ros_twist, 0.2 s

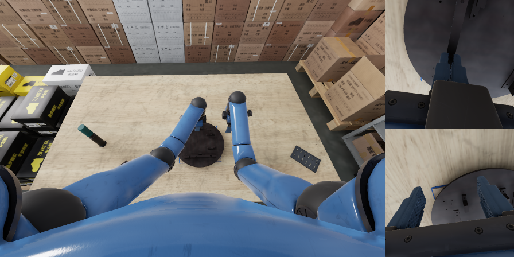R 550 -216 111, 0 0 -100, -100 0 0, 80. L 550 -38 74, -1 1 -100, -100 -2 1, 7. Base. Camera 97 -2 856, 50 -1 -87, -2 -100 0

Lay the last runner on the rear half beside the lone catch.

right_twist: {linear: {x: 0.000, y: 0.000, z: 0.000}, angular: {x: 0.00, y: 0.00, z: 0.00}}
right_gripper: {position: 0.080}
left_twist: {linear: {x: 0.032, y: -0.026, z: -0.059}, angular: {x: 0.00, y: 0.00, z: 0.00}}
left_gripper: {position: 0.000}
cmd_vel: {linear: {x: 0.000, y: 0.000}, angular: {z: 0.00}}
